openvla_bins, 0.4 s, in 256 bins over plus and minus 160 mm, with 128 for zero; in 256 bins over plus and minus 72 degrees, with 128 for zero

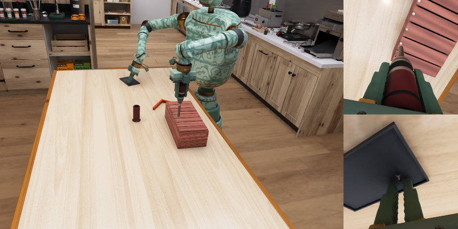R -312 -246 1932, -44 83 35, 31 50 -81, 10. L 43 -94 1230, -8 86 51, 92 -14 37, 33. Base. Camera 1575, 7 -86 -51

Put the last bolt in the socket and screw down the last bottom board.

126 120 122 140 146 99 23 128 128 128 128 128 128 0 128 128 128
